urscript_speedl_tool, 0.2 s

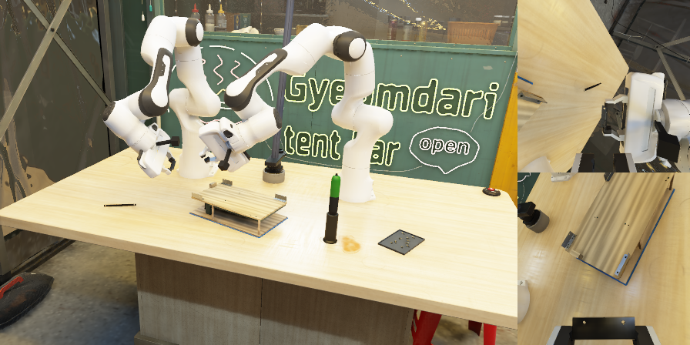R -299 524 1481, 62 74 27, -4 38 -93, 49. L -165 473 1430, -84 53 8, -52 -78 -36, 16. Camera 717, 1 34 94, 100 -3 0

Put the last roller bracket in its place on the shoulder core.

speedl(in_tool([0.175, 0.062, 0.049, 0.19, 0.52, -0.30]), a=5) # right
rq_move(112) # right
speedl(in_tool([0.000, 0.001, 0.015, 0.00, 0.00, 0.00]), a=5) # left
rq_move(172) # left
